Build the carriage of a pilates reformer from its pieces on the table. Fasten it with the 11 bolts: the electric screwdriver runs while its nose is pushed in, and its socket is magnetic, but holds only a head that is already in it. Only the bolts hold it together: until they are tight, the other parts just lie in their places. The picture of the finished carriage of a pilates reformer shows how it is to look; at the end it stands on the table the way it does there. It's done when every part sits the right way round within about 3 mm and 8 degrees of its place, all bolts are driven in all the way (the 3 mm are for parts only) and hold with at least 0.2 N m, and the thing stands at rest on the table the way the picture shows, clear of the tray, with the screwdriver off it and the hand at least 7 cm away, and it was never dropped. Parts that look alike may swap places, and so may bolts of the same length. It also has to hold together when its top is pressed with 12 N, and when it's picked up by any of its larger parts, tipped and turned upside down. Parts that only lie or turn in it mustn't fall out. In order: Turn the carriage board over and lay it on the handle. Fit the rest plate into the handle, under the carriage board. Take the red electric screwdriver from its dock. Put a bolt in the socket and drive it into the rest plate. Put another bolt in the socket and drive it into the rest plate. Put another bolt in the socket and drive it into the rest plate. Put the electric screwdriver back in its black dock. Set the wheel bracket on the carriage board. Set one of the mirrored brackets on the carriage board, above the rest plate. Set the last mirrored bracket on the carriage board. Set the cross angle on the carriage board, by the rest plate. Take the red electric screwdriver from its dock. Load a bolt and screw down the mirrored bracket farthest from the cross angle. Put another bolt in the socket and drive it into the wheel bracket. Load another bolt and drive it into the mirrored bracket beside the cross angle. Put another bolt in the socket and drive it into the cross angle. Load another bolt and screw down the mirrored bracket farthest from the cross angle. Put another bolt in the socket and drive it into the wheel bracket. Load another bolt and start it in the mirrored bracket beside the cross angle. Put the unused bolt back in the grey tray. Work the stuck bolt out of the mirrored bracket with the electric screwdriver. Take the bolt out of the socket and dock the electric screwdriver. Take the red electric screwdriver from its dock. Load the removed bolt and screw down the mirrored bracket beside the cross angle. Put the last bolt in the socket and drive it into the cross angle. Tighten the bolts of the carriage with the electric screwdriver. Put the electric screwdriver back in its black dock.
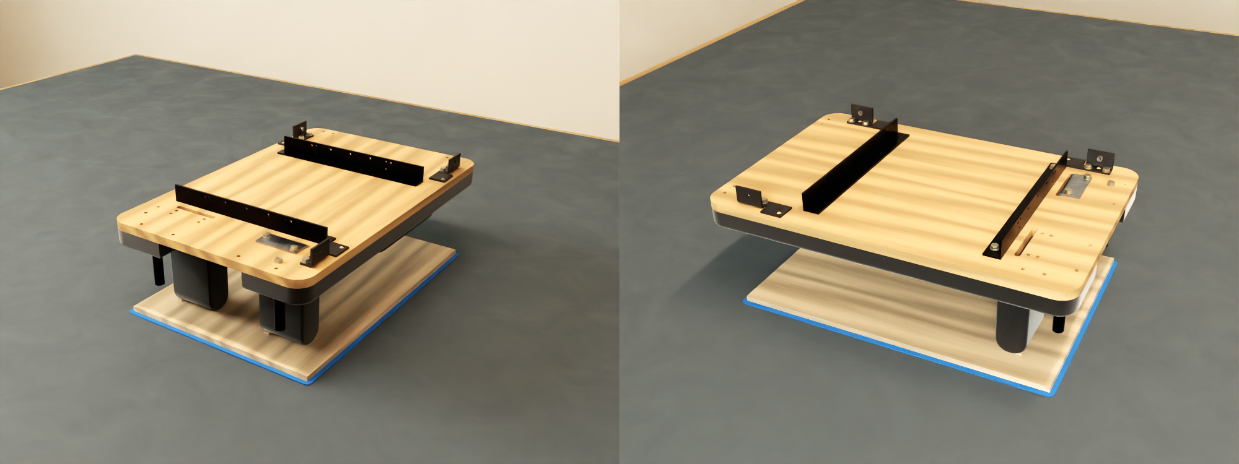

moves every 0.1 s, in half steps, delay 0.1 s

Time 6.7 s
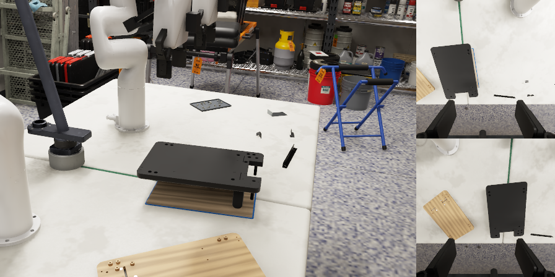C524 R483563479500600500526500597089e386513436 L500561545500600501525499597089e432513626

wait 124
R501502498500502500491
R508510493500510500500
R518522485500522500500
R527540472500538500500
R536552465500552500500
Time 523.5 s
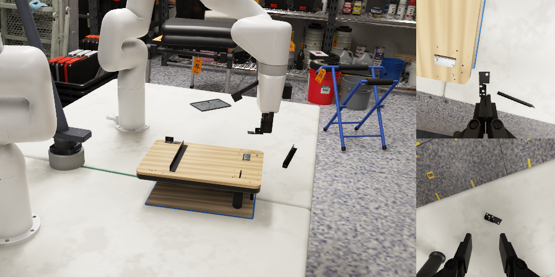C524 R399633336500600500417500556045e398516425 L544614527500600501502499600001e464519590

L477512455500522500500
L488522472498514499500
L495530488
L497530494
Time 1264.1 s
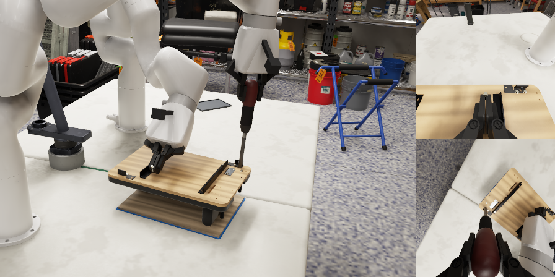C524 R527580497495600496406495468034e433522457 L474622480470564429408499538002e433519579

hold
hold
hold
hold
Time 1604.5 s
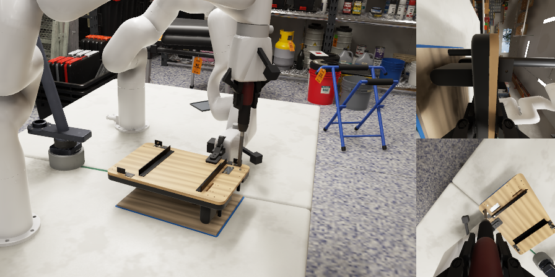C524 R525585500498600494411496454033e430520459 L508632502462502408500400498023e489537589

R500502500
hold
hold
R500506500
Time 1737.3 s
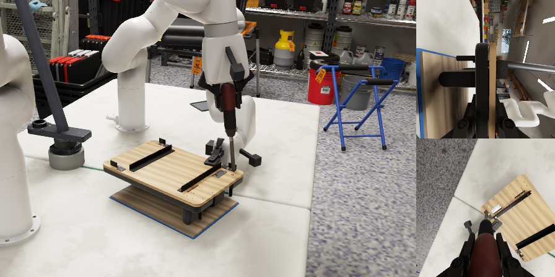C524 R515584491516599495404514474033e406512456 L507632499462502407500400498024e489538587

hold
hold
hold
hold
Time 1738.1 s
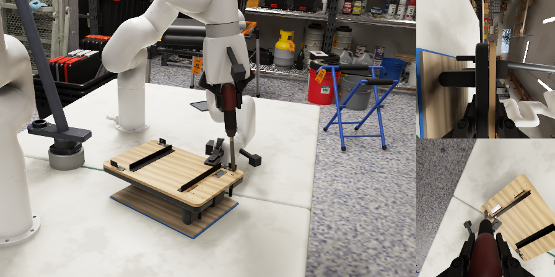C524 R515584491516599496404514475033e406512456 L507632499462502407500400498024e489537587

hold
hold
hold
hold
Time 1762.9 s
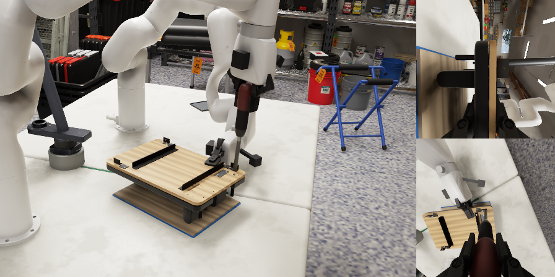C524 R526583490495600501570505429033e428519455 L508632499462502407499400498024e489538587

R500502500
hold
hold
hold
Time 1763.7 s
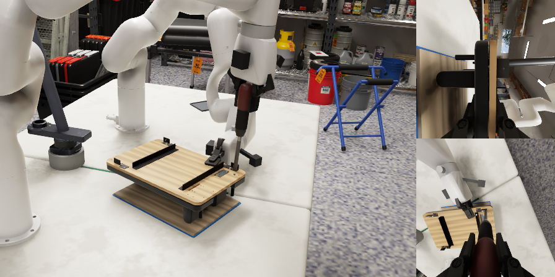C524 R526583490495600502570505429034e428519455 L508632499462502407499400498024e489538587

hold
hold
hold
hold
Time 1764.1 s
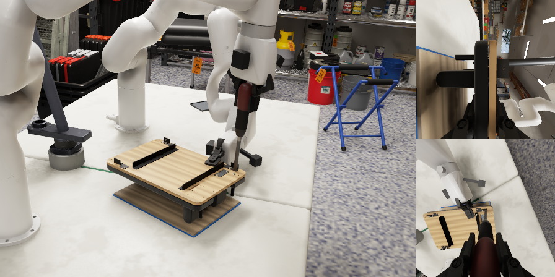C524 R526583491495600501570505429033e428519455 L508632499462502407499400498024e489538587

hold
hold
hold
hold
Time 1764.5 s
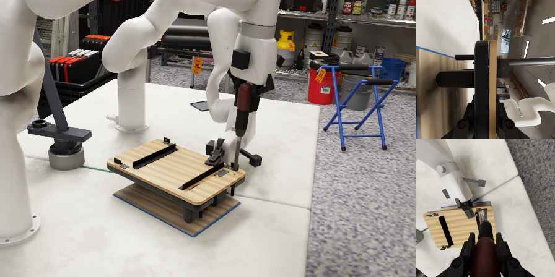C524 R526583490494600502570505429033e428519455 L508632499462502407499400498024e489538587

hold
hold
hold
hold
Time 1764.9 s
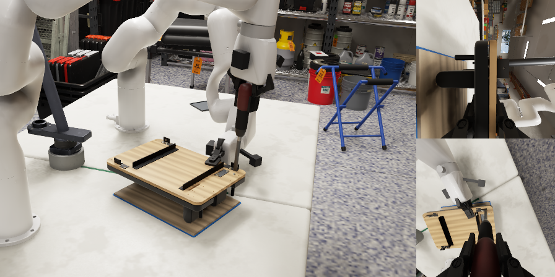C524 R526583490494600502570505429033e428519455 L508632499462502407499400498024e489538587

hold
hold
hold
hold
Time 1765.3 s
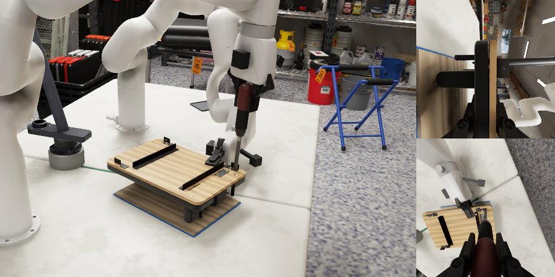C524 R526583490495600501570505429034e428519455 L508632499462502407499400498024e489538587

hold
hold
hold
hold
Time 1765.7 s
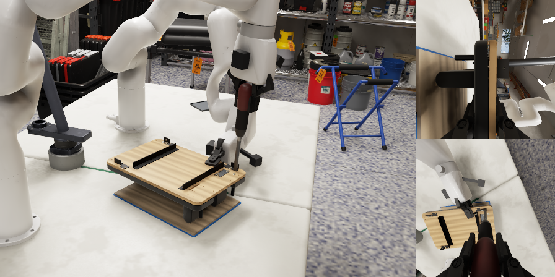C524 R526583491495600501570504429033e428519456 L508632499462502407499400498024e489538587

hold
hold
hold
hold
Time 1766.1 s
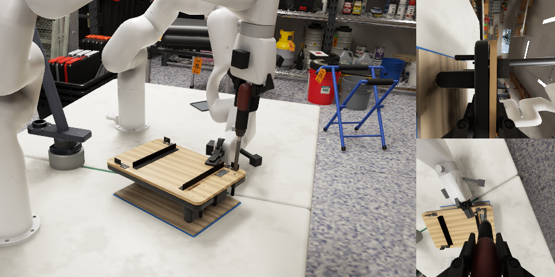C524 R526583491495600501570504429033e428519456 L508632499462502407499400498024e489538587

hold
hold
hold
hold
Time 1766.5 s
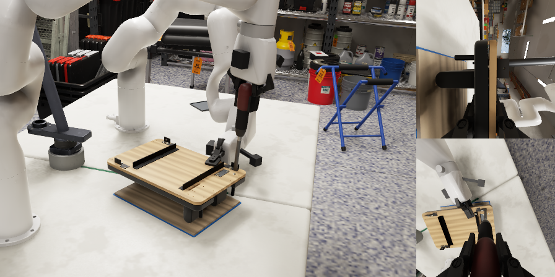C524 R526583490494600502570505429033e428519455 L508632499463502407499400498024e489538587

hold
hold
hold
hold
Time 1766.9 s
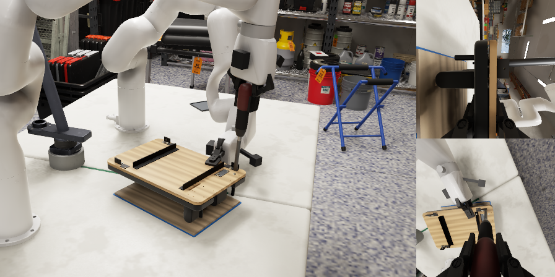C524 R526583491494600502570505429033e428519455 L508632499463502407499400498024e489538587

hold
hold
hold
hold
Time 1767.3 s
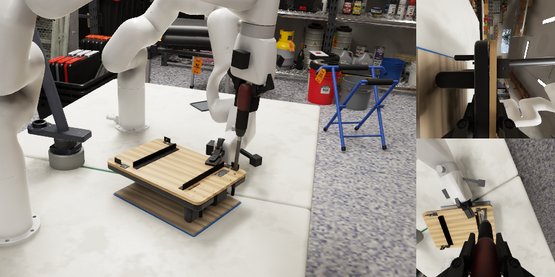C524 R526583490495600502570505429033e428519455 L508632499462502407499400498024e489538587

hold
hold
hold
hold
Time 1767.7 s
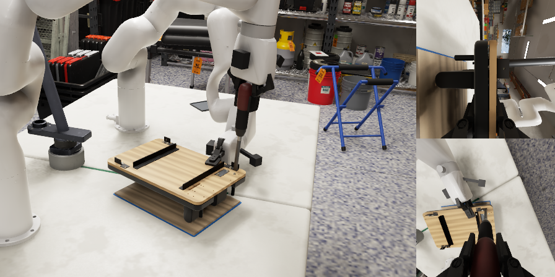C524 R526583491494600502570506429033e428519455 L508632499463502407500400498024e489538587

hold
hold
hold
hold
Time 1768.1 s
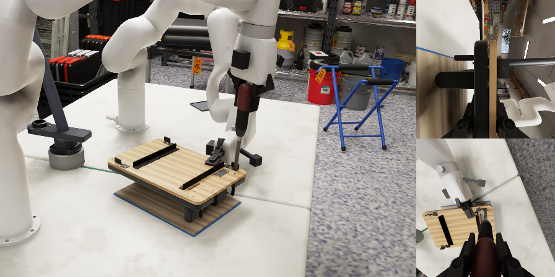C524 R526583491494600502570505429033e428519455 L508632499462502407499400499024e489538587

hold
hold
hold
hold
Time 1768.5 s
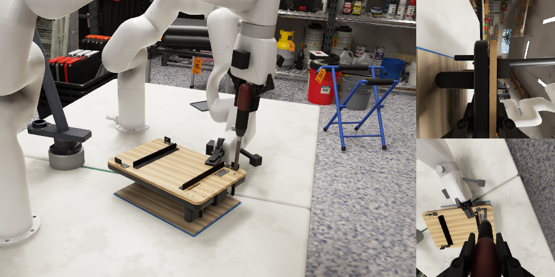C524 R526583491495600502570505429033e428519455 L508632499462502407499400499024e489538587

hold
hold
hold
hold
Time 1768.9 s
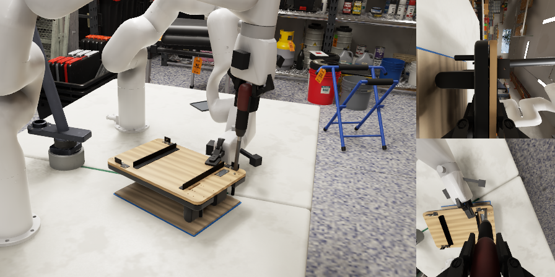C524 R526583491494600502570506429033e428519455 L508632499462502407499400498024e489538587

hold
hold
hold
hold
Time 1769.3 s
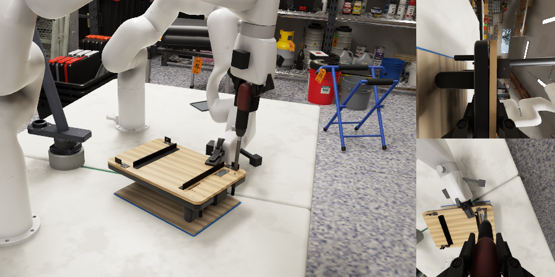C524 R526583491494600502570505429033e428519455 L508632499463502407499400498024e489538587

hold
hold
hold
hold
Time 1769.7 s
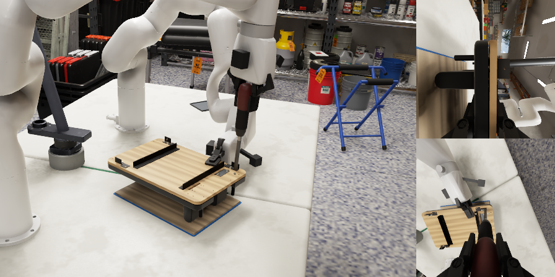C524 R526583490495600501570505429033e428519455 L508632499462502407499400498024e489538587

hold
hold
hold
hold
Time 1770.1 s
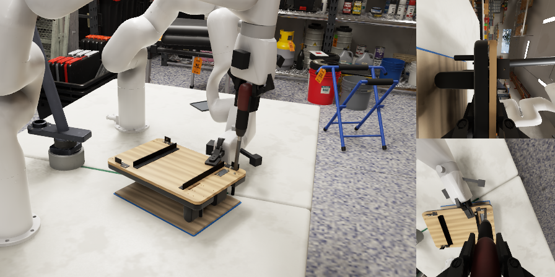C524 R526583491495600501570505429033e428519455 L508632499462502407499400499024e489538587

R500500500
hold
hold
hold
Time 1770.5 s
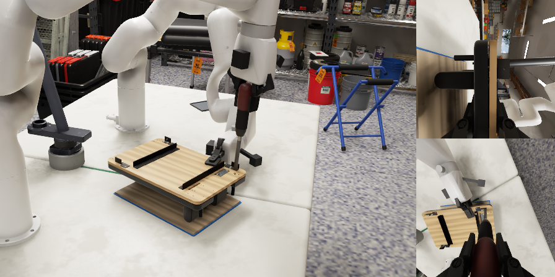C524 R526583490494600501570505429033e428519455 L508632499462502407499400498024e489538587

hold
hold
hold
hold
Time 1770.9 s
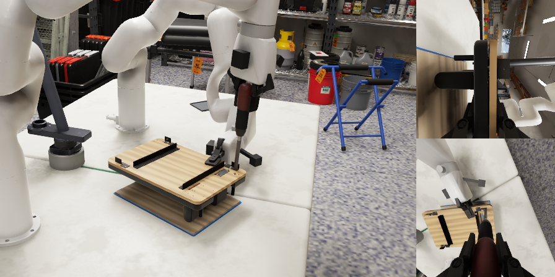C524 R526583491495600501570505429034e428519456 L508632499462502407499400498024e489538587

hold
hold
hold
R499502497502500497500
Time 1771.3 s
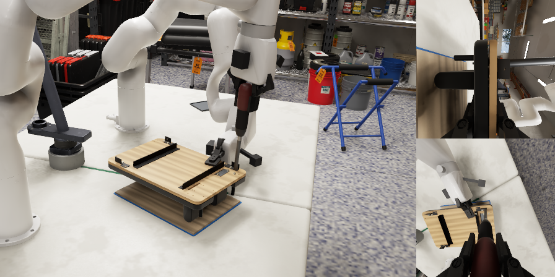C524 R526583491494600502570505429033e428519455 L508632499462502407499400498024e489538587

R497500494505500496500
R497500494505502496500
R499502495503500495514
R501502498502500497508
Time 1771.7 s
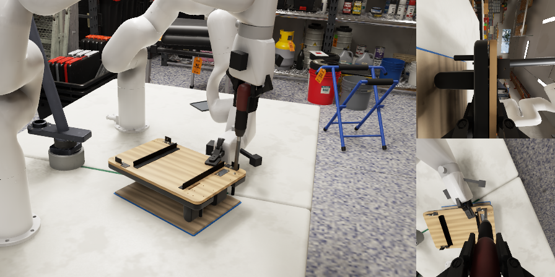C524 R525583490497600505570506429034e425518455 L508632499462502407499400498024e489538587

hold
L492514498
R498500499500516500500
R496502495498558503500
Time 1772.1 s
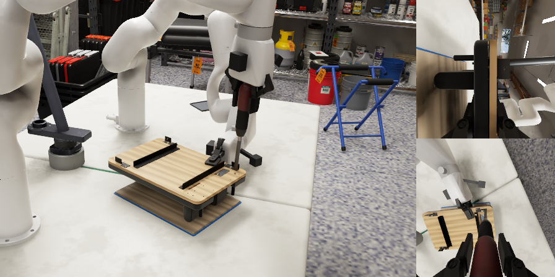C524 R525584489497600506563506423041e424517455 L508632499462502408499400498024e489538587

R494502494497594505500
R491504495498610508500
R492504493498612508500
R497502494496610507500
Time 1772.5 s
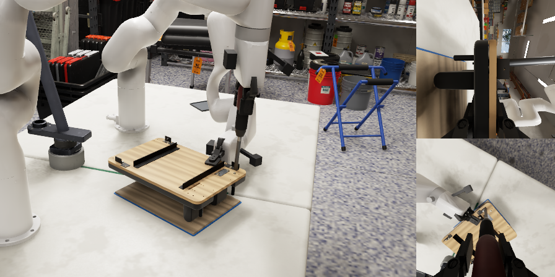C524 R523584488496600506499506400041e423517455 L508632499462502408499400499024e489538587

R499500502497610505500
R499500502496612507500
R500500496498612508500
R501500498499608506500
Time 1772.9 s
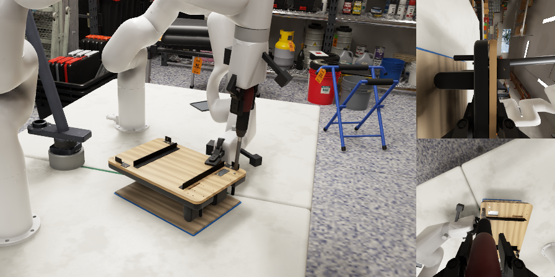C524 R523584489496600506426502433041e422516456 L508632499462502408499400498024e489538587

R500500500496610507500
R501500503496612507500
R502500501496610507500
R500500500498610508500
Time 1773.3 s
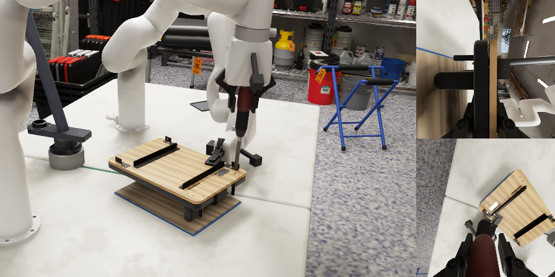C524 R523584489497600506400496508041e422517457 L508632500462502408499400498024e489538587

R499500502499608506500
R500500500497612505500
R501500498497596505460
R499500502498550503460
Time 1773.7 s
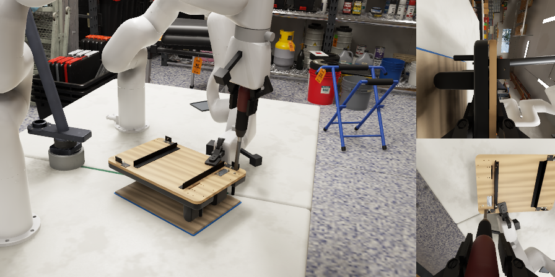C524 R523584490498600507434493575041e422516457 L508632500462502408499400498024e489538587

R499500497499516502460
hold
hold
hold
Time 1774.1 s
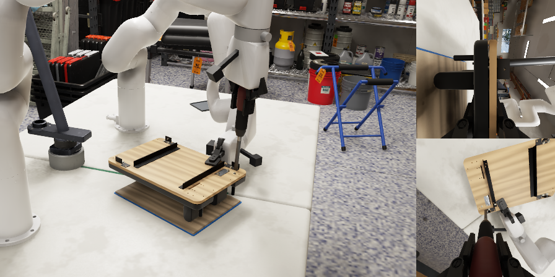C524 R523584489498600507440493579034e422516457 L508632500462501408499400499024e490538587

R501498498
hold
hold
hold
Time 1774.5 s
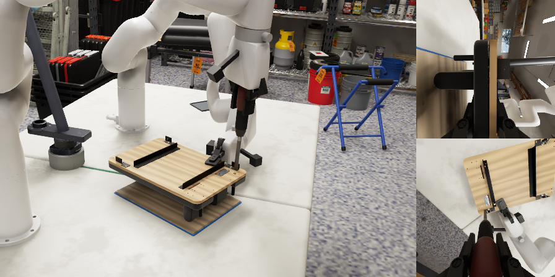C524 R524584489497600507439493579034e422516457 L508632499462502408499400498024e489538587

hold
hold
R500500500
R500500500
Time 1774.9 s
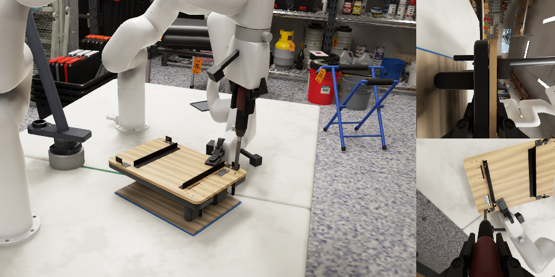C524 R524584489497600508439492579034e422516457 L508632499462502407499400498024e489538587

hold
hold
hold
hold
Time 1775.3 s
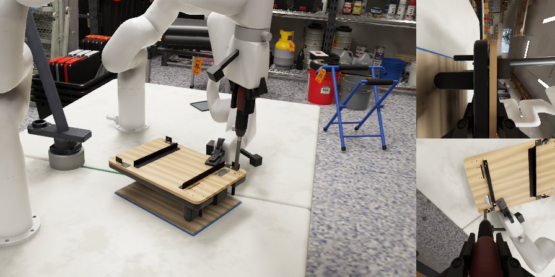C524 R524584489497600507440493579033e422516457 L508632499462502408499400498024e489538587

hold
hold
hold
hold
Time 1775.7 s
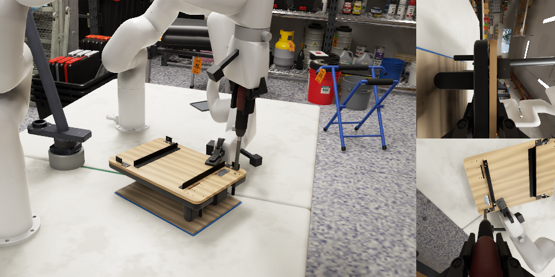C524 R524584489498600507439493579033e422516457 L508632499462502407499400498024e489538587

hold
hold
hold
hold
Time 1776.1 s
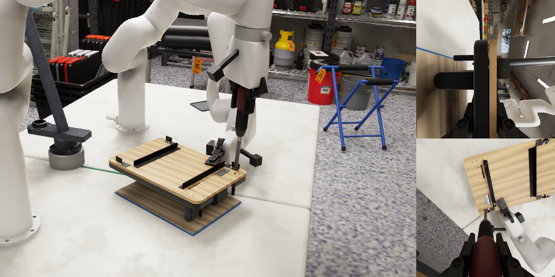C524 R524584489498600507439493579033e422516457 L508632499462502407499400499024e489538587

hold
hold
hold
hold
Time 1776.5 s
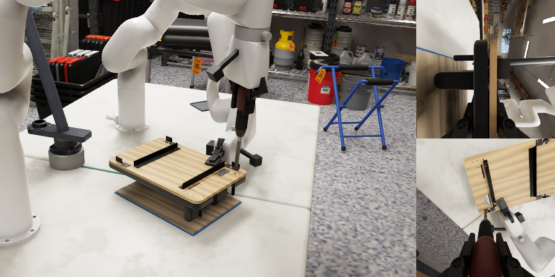C524 R524584489498600507439493579033e422516457 L508632499462502407499400498024e489538587

hold
hold
hold
hold
